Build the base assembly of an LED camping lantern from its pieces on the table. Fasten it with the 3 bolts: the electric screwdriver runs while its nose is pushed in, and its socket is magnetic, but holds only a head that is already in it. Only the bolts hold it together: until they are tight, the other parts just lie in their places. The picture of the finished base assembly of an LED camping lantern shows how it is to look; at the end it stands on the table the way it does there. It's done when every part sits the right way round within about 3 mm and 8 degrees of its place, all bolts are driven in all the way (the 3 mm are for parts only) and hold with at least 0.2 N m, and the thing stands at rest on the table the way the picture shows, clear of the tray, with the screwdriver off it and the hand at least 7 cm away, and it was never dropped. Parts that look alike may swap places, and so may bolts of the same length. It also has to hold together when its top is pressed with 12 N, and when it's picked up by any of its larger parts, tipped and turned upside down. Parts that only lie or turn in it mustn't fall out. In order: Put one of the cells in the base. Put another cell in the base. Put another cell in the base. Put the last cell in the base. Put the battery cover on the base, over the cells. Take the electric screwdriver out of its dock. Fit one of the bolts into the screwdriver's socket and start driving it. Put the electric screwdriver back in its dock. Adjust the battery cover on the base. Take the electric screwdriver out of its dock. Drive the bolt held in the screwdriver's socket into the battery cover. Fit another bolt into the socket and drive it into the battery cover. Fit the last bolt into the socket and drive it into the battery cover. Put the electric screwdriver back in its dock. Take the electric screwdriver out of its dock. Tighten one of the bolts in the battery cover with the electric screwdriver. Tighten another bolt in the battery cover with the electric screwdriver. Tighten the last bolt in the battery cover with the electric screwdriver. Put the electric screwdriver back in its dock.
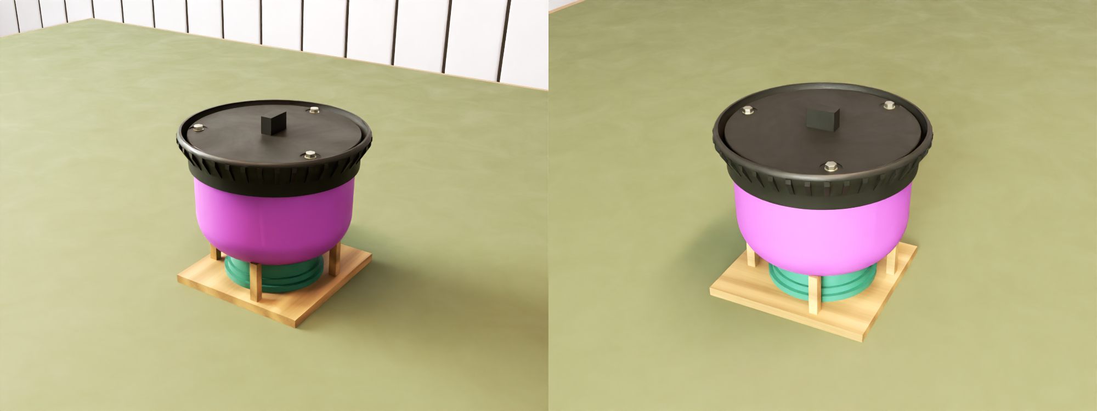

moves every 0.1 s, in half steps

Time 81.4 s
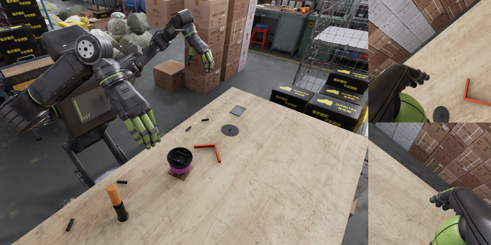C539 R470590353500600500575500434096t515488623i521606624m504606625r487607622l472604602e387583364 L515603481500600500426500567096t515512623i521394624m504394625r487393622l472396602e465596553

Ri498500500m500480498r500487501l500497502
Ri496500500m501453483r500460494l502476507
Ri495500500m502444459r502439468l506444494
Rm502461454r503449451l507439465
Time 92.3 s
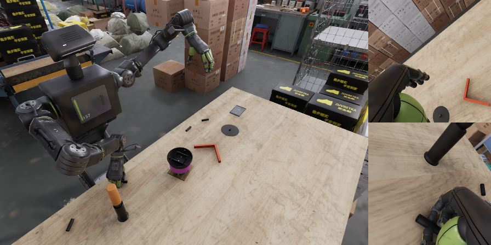C539 R419721399500600500494500400004t517532607i518558609m506543574r490540566l479539560e403633364 L515603481500600500426500567096t515512623i521394624m504394625r487393622l472396602e465595553

Rt500501499i500498498
Rt501504498i501496497m500500497r500500497l500500497
Rt501505497i501494497l501500497
Rm500500497r500500497
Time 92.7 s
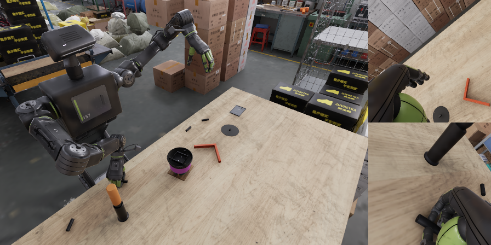C539 R419721399500600500494500400003t518533606i518557608m506543573r490540564l479539558e403633364 L515603481500600500426500567096t515512623i521394624m504394625r487393622l472396602e465595553

Rt500506497i501493497m500500497r500500497l501501498
Rt500505498m500500497l500500498
Rm500500497r500500497l500500498
Rm500500497r500500497l500500498
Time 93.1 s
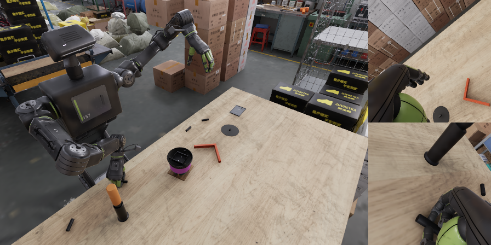C539 R419721399500600500494500400002t518534606i518557608m507543568r490540561l479540555e403633364 L515603481500600500426500567096t515512623i521394624m504394625r487393622l472396602e465595553

Rm500500497l500501498
Rm500500497r500501497l500501498
Rm500500497l500501498
Rm500501498l500501498
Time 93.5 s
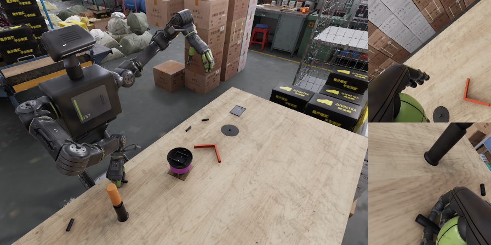C539 R419721399500600500494500400002t518534606i518557608m507544565r490540557l478541552e403633364 L515603481500600500426500567096t515512623i521394624m504394625r487393622l472396602e465595553

Rm500501498r500501499
Rm500501499
Rr499502499
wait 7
R498496501
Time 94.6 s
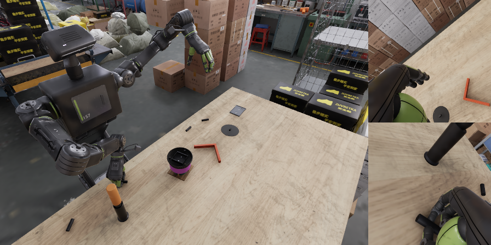C539 R419721399500600500494500400002t518534606i518557608m507545563r490542556l478542551e403633364 L515603481500600500426500567096t515512623i521394624m504394625r487393622l472396602e465595553

R501480502499494498500
R505458502501488497500
R511434502501482497500
R520416503500474496500
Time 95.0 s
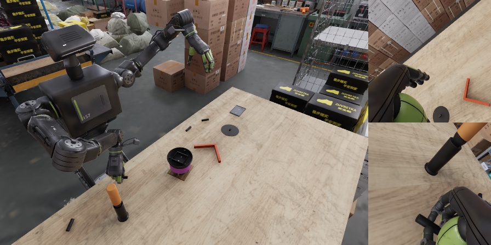C539 R422710399502600501504501400002t518534606i518557608m507545563r490542556l478542551e403626363 L515603481500600500426500567096t515512623i521394624m504394625r487393622l472396602e465595553

R528406507500470496500
R535404508502470495500
R545410511502470495500
R552416514502470495500
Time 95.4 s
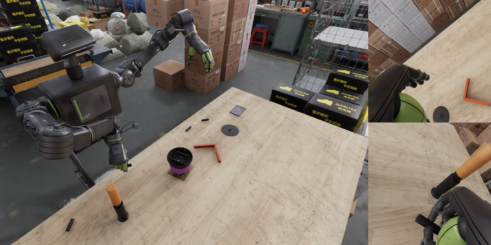C539 R429693401505600503524502403002t518534606i518557608m507545563r490542556l478542551e399610361 L515603481500600500426500567096t515512623i521394624m504394625r487393622l472396602e465595553

R563426515502468495500
R573436513502468495500
R585446515505470496500
R592458517505470496500
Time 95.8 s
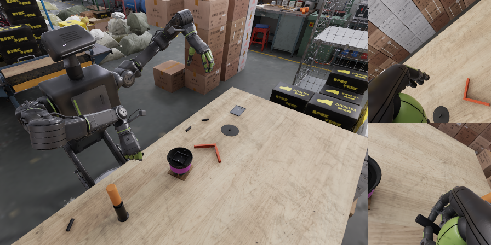C539 R446679405507600506546503411002t518534606i518557608m507545563r490542556l478542551e397601362 L515603481500600500426500567096t515512623i521394624m504394625r487393622l472396602e465595553

R597476519504470494500
R599492518504470494500
R601502518504468494500
R601504518505468496500
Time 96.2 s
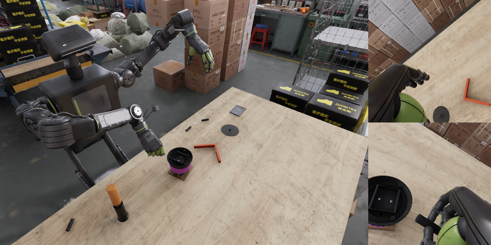C539 R470676409507599512568504427002t518534606i518557608m507545563r490542556l478542551e401603365 L515603481500600500426500567096t515512623i521394624m504394625r487393622l472396602e465595553

R599508518505468496500
R596514517504470494500e531556520
R588524518504470494500e530586517
R579534517505472496500e527602520
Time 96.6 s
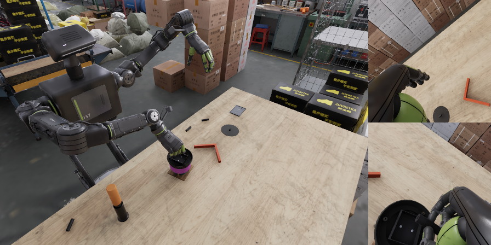C539 R491680413506598517583505444002t518534606i518557608m507545563r490542556l478542551e408615370 L515603481500600500426500567096t515512623i521394624m504394625r487393622l472396602e465595553

R559540514505478496500e521592522
R538536509503484497500e511570519 Le503502503
R517524504
R504508500501498497500t499505497
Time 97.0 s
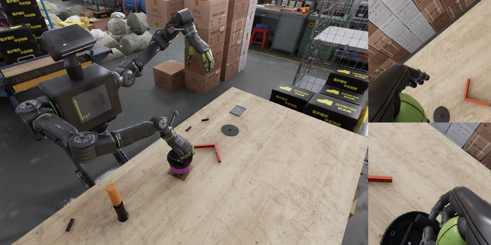C539 R499685415505598519588504453002t518534606i518557608m507545563r490542556l478542551e411629373 L515603481500600500426500567096t515512623i521394624m504394625r487393622l472396602e465595553

hold
hold
R496498501
hold
hold
